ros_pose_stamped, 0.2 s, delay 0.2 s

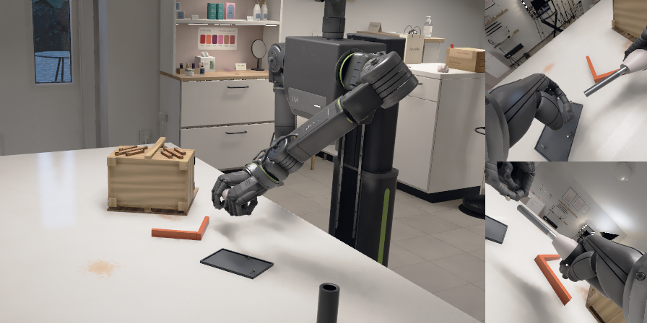R 430 65 70, 52 3 -85, 86 -2 52, 0, tips 13 39 102, 16 47 104, 5 28 97, -11 39 103, -24 40 91. L 455 219 95, -6 -21 -98, -96 27 0, 0, tips 16 -34 90, 16 -45 91, 5 -37 53, -8 -36 47, -18 -35 42. Base. Camera 1152 1484 622, -47 -84 -26, -88 48 4
right_pose: {position: {x: 0.4305, y: 0.0649, z: 0.0705}, orientation: {x: 0.685, y: 0.677, z: 0.204, w: 0.176}}
right_gripper: {position: 0.0000}
right_thumb: {thumb_x: 0.0131, thumb_y: 0.0386, thumb_z: 0.1021}
right_index: {index_x: 0.0162, index_y: 0.0471, index_z: 0.1044}
right_middle: {middle_x: 0.0050, middle_y: 0.0278, middle_z: 0.0971}
right_ring: {ring_x: -0.0105, ring_y: 0.0391, ring_z: 0.1026}
right_little: {little_x: -0.0240, little_y: 0.0401, little_z: 0.0912}
left_pose: {position: {x: 0.4547, y: 0.2188, z: 0.0946}, orientation: {x: 0.601, y: -0.792, z: 0.067, w: 0.089}}
left_gripper: {position: 0.0000}
left_thumb: {thumb_x: 0.0157, thumb_y: -0.0344, thumb_z: 0.0898}
left_index: {index_x: 0.0159, index_y: -0.0448, index_z: 0.0907}
left_middle: {middle_x: 0.0053, middle_y: -0.0375, middle_z: 0.0528}
left_ring: {ring_x: -0.0085, ring_y: -0.0358, ring_z: 0.0466}
left_little: {little_x: -0.0183, little_y: -0.0353, little_z: 0.0424}
base: {forward: 0.0000, left: 0.0000, turn_left: 0.000}

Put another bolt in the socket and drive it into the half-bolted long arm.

right_pose: {position: {x: 0.4327, y: 0.0781, z: 0.0666}, orientation: {x: 0.692, y: 0.673, z: 0.201, w: 0.165}}
right_thumb: {thumb_x: 0.0102, thumb_y: 0.0500, thumb_z: 0.0970}
right_index: {index_x: 0.0163, index_y: 0.0381, index_z: 0.1013}
right_middle: {middle_x: 0.0053, middle_y: 0.0261, middle_z: 0.0962}
right_little: {little_x: -0.0242, little_y: 0.0382, little_z: 0.0906}
left_pose: {position: {x: 0.4546, y: 0.2187, z: 0.0947}, orientation: {x: 0.601, y: -0.792, z: 0.067, w: 0.089}}
left_gripper: {position: 0.0002}
left_thumb: {thumb_x: 0.0162, thumb_y: -0.0397, thumb_z: 0.0864}
left_index: {index_x: 0.0163, index_y: -0.0415, index_z: 0.0889}
left_middle: {middle_x: 0.0053, middle_y: -0.0370, middle_z: 0.0532}
left_ring: {ring_x: -0.0089, ring_y: -0.0353, ring_z: 0.0471}
left_little: {little_x: -0.0178, little_y: -0.0346, little_z: 0.0426}
base: {forward: 0.0000, left: -0.0002, turn_left: 0.000}
